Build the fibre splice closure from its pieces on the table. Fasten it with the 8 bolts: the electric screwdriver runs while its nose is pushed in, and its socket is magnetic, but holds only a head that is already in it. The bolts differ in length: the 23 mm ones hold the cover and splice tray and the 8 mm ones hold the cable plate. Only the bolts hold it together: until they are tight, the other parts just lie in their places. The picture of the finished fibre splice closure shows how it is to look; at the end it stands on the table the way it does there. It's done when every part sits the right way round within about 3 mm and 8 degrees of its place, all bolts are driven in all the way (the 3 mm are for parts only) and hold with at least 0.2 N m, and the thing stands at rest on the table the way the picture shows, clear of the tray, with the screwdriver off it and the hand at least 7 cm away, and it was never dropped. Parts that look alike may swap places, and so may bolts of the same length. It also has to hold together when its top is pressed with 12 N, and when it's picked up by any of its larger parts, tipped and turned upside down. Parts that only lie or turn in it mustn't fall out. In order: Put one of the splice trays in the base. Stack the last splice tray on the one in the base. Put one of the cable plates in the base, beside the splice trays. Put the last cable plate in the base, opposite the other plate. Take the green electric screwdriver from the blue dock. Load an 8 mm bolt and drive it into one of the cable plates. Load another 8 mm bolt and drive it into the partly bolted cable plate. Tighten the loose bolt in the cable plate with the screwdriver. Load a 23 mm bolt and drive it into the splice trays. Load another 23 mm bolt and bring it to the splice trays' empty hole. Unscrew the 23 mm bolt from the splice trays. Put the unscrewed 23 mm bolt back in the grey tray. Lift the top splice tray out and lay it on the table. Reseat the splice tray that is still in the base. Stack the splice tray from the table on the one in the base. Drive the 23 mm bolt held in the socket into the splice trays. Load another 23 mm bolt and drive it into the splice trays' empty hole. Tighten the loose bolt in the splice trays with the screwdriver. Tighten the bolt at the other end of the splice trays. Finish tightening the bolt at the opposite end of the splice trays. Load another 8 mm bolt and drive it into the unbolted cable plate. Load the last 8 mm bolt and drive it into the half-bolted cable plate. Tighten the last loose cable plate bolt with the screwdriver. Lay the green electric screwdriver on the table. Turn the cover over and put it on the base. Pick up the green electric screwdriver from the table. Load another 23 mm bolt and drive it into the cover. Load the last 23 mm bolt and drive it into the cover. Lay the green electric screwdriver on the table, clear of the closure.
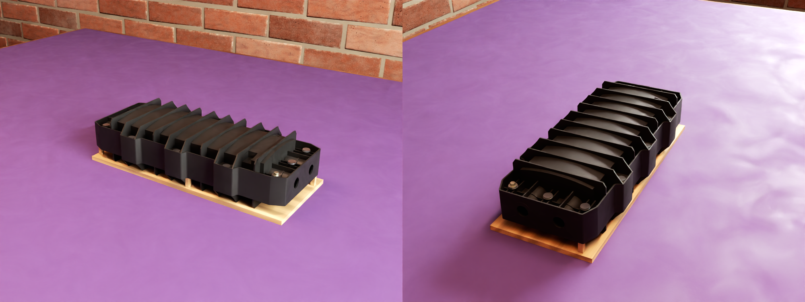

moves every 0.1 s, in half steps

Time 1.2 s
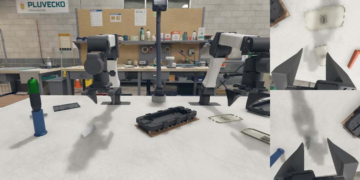C513 R468547405502600501600498500075 L614548402498600500600502498075

hold
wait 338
L504502494498496498491
L512512474494488494500
L523522450488476492491
L535534425482462488500
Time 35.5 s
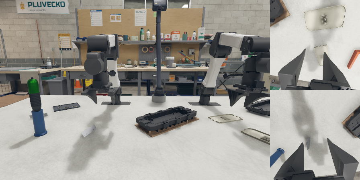C513 R468547405502600501600498500075 L615548401498600500600502500057

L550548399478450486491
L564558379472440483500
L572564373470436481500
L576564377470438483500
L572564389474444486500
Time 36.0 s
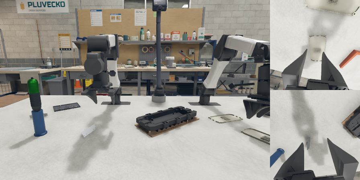C513 R468547405502600501600498500075 L623557386506599490596497529048

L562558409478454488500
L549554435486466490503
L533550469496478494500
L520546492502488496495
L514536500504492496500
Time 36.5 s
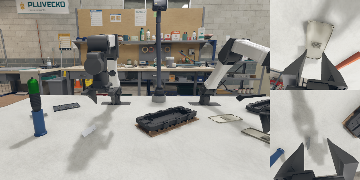C513 R468547405502600501600498500075 L630565378512598486589496545048

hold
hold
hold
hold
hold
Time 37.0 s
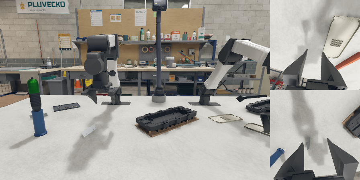C513 R468547405502600501600498500075 L630566377512598486589496546046

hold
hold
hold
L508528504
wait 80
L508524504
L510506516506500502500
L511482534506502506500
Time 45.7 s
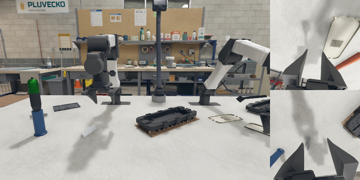C513 R468547405502600501600498500075 L631566377512598486588496547046

L527472556510500510500
L543468577514496514500
L552464585514492514500
L553466577510490512500
L539476555504494510500
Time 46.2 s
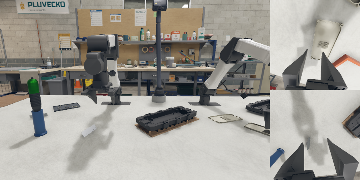C513 R468547405502600501600498500075 L638565385509599493586496550046

L521488530498498506500
L508492512
L500490502492502504500
hold
hold
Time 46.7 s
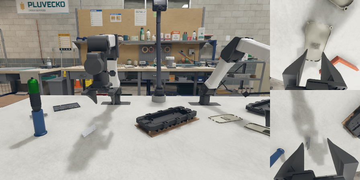C513 R468547405502600501600498500075 L642565391507600496585496553046

hold
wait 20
L498492494492502500500
L498518492498500498500
L498542492500498496500
L498554492
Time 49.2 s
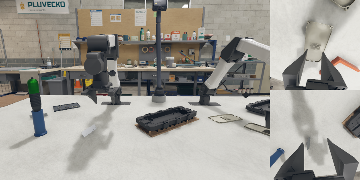C513 R468547405502600501600498500075 L642566390507600496585496553046

L500562496502496496500
L498562500
L498556504506498498500
L500546506506498498500
L502538508506498498500
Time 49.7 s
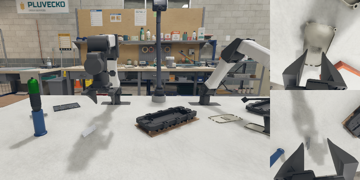C513 R468547405502600501600498500075 L642572390507600496584496554046

hold
hold
hold
hold
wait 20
L502526506506498498497
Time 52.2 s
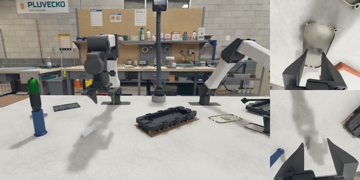C513 R468547405502600501600498500075 L642573391507600496584496554046

hold
L500526506506498498497
hold
L500526506506498498497
hold
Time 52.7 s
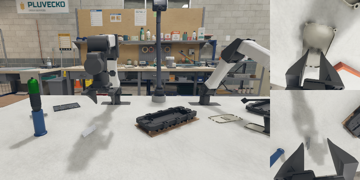C513 R468547405502600501600498500075 L642573391508600496584496554038

L502526506506498498497
hold
L502526506506498498497
hold
L500526506506498498497
L500526506506498498497
hold
L500526506506498498497
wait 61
L500504506502500500500
L498472504498502504500
L494448506498504504500
L486430510498508506500
L472412507498514504500
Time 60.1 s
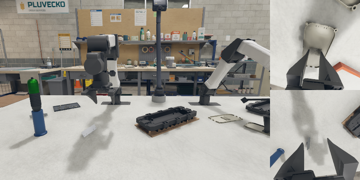C513 R468547405502600501600498500075 L642572392507600498584495553035

L460400497494522504500
L436400487492534502500
L408410480492548502500
L380424482492560502500
L362438490494568502500
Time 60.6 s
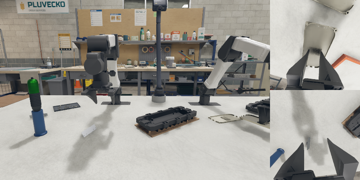C513 R468547405502600501600498500075 L632561389506600495593496537035

L354444497496570504500
L352444503496572504500
L354444509494572504500
L354446517494572504500
L355448529496572504500
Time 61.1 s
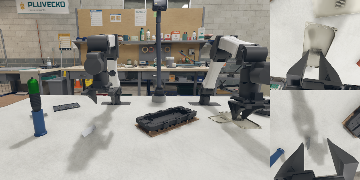C513 R468547405502600501600498500075 L604557389504600493600496496035

L355446539496572504500
L357456547498572504500
L361478555504570502500
L361490561508568502500
L361494561508566504500
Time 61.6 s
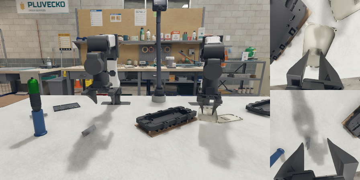C513 R468547405502600501600498500075 L577555398501600493589496454035

L361504559508562506500
L361518561510560506500
L365534560510556506500
L367542554506554508500
L387548550504546508500
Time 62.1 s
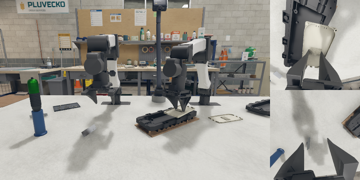C513 R468547405502600501600498500075 L552556409496600495567499426035

L415554544506536504500
L443552533506524502500
L468548521
L486542512506508500500
hold
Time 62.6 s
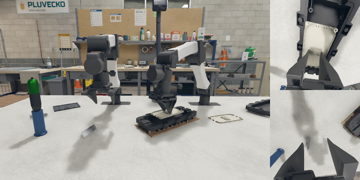C513 R468547405502600501600498500075 L542561416495600497555500416035

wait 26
L498516504504502500500
L500488496498498502500
L504462490492496504500
L506454486490494504500
L504452482488494504500
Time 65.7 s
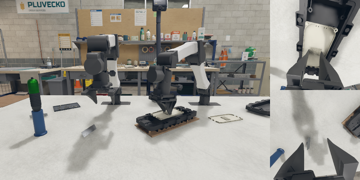C513 R468547405502600501600498500075 L542561415495600497555500417035

L500452474484494506500
L497454464482492508500
L499456466
hold
L500462474486494508500
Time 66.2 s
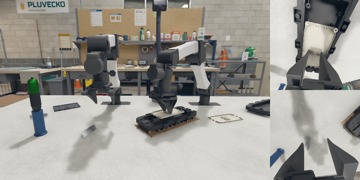C513 R468547405502600501600498500075 L542559413494600493556498417035

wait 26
L500470492492496506500
L504476506498500504500
L506478516504502502500
L506480520
L508482522506502502500
L508482522
L508482522506502500500
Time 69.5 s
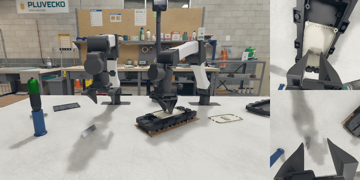C513 R468547405502600501600498500075 L542560413494600494556499417035

L506482520
hold
L504480516
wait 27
L498482510500500504500
L492484500494498508500
L486490492492498510500
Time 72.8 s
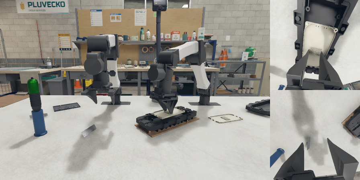C513 R468547405502600501600498500075 L543560414495600495556499417035

L484496492490498510500
L484500490
L486502494
L490502498
L494498500494498506500
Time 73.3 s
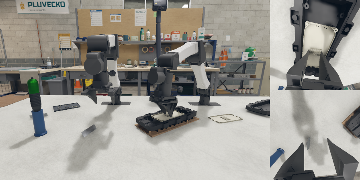C513 R468547405502600501600498500075 L543564414494600494556499417035

L494492500
hold
L492482498
hold
hold
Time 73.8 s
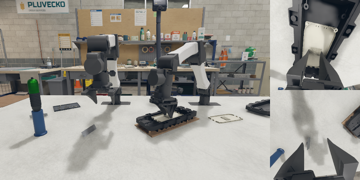C513 R468547405502600501600498500075 L543565414494600494556499417035

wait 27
L498482504498500504500
L504488512506500502500
L504490510506500500500
L502492502502500502500
L498492500498500502500
L498492498
hold
L498492498
hold
hold
hold
hold
hold
hold
hold
hold
hold
hold
hold
hold
hold
hold
hold
hold
hold
hold
hold
hold
hold
hold
hold
hold
hold
hold
L500504498500500500500
L504520500504500496500
L504528500504500494500
L504530500
hold
hold
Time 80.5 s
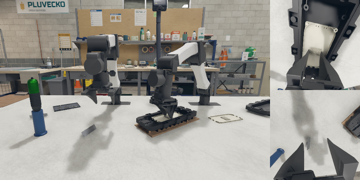C513 R468547405502600501600498500075 L543566414495600495556499417035

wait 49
L502516498502500498500
L502502496500500500508
L502498496498500502500
L500496498
L498486496496500504500
L496472496494500506500
L496462494492500508500
L494458494492500510500
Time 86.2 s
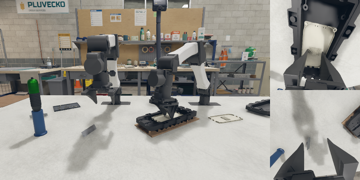C513 R468547405502600501600498500075 L543566414495600495556498417043

L494456494
hold
L496462494492500508500
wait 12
L496470496
hold
hold
hold
hold
hold
hold
hold
hold
hold
hold
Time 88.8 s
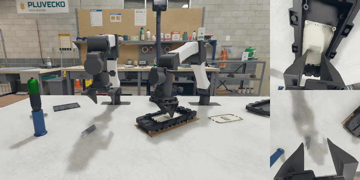C513 R468547405502600501600498500075 L543564413494600494556498417043

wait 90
L498466498496500506500
L500460504498498506500
L506466510504496502500
L512474514510494496503
L520454508508488498500
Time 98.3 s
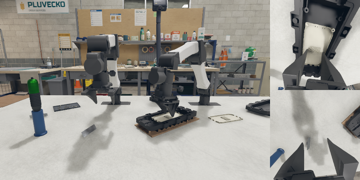C513 R468547405502600501600498500075 L544563414495600495557499418046

L526424496502480504497
L552426483500468504500
L586440474498456500497
L613452462494444500497
L627466458492438502500
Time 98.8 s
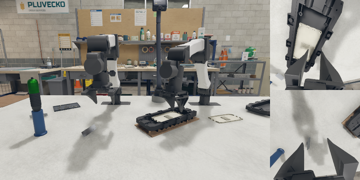C513 R468547405502600501600498500075 L555556409497600495572499430040

L637484468494434500500
L636492476494432500500
L634496486492432500500
L636496494492430500500
L636496504492430498500
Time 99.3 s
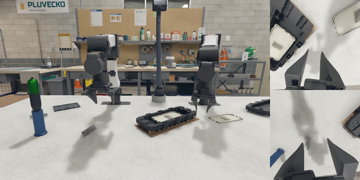C513 R468547405502600501600498500075 L582557408501600498593498464040

L634500514492428498500
L632504526492428496500
L629510538494426496500
L621514546494428496500
L611520552494432496500
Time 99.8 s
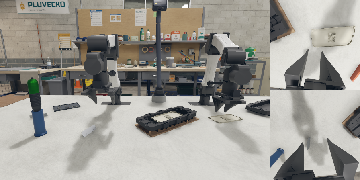C513 R468547405502600501600498500075 L605559414503600501600497503040

L593524552494442496500
L571526545494454496500
L547524533496468496500
L530524521498480496500
L516518510498490496500
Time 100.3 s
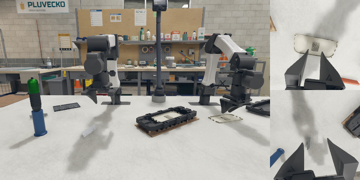C513 R468547405502600501600498500075 L618565425503600506595495530040

L510512502498494496500
hold
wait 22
L502512494496498498500
L498524492498500502500
L496536490498502504500
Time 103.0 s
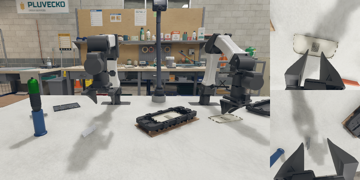C513 R468547405502600501600498500075 L618566425503600505595496530040

L496546492498502504500
L496552498
L496550504502502504500
L496542506502500504500
L494532508504500504500
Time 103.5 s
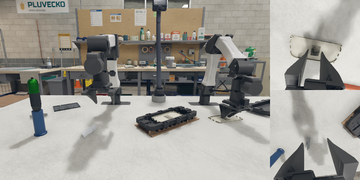C513 R468547405502600501600498500075 L618571425503600505595496530040

hold
L494520506
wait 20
L494514506
hold
L494514506504498504497
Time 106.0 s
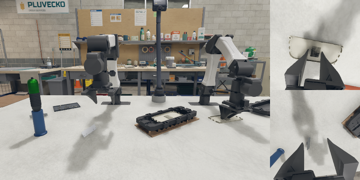C513 R468547405502600501600498500075 L618573425503600505595496530040

hold
L494514506504498504497
hold
L494514506504500504497
hold
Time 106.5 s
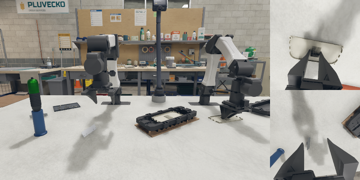C513 R468547405502600501600498500075 L617573425502600505595496530031

L494514506504500504497
hold
L494514506504498504497
hold
L494514506504498504497
hold
L494514506504500504497
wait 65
L494510506
L496492504502498502500
L498470502500498500500
